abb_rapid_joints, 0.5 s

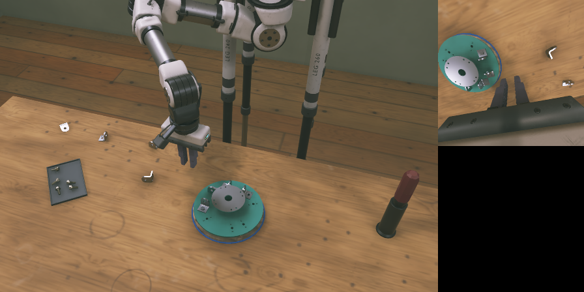R joints 70 108 -93 114 -74 80 48, 677 -93 113, 0 1 -100, -11 -99 -1, 16. Torso joints 556. Base. Camera 1332 214 869, -68 -23 -70, -31 95 -1
MoveAbsJ [69.8,108.0,-92.5,113.9,-74.0,80.3,48.5], vmax, fine, tool0;
g_MoveTo 16.0;
Set_torso [555.6];
Set_base [0.0,0.0,0.0];

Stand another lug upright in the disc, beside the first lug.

MoveAbsJ [78.1,106.4,-91.8,106.1,-74.6,83.7,32.9], vmax, fine, tool0;
